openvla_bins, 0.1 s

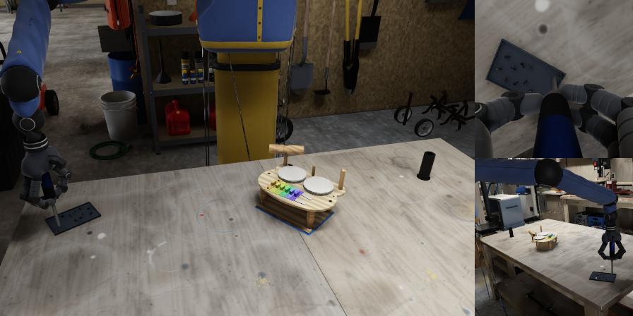R -552 126 1146, -1 87 49, -40 45 -80, 13, tips 0 -21 158, 15 15 159, -15 15 159. Base. Camera 793, 0 -87 -50

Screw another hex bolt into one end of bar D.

128 127 129 128 145 138 1 128 128 128 128 128 128 128 128 128 128 128 128
